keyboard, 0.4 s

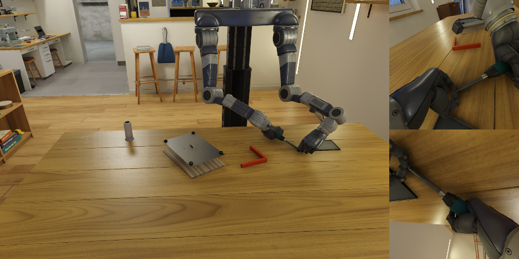R 449 635 1276, 78 2 62, -10 99 9, 0, tips 35 64 103, 20 38 68, 6 37 67, -9 33 63, -22 32 60. L 503 681 1123, -29 91 29, 73 1 69, 0, tips 18 -41 106, 19 -52 108, 7 -45 63, -10 -43 56, -22 -41 51. Base. Camera 677, -1 44 90, 100 2 0

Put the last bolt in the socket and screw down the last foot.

R> d3 f1 s3
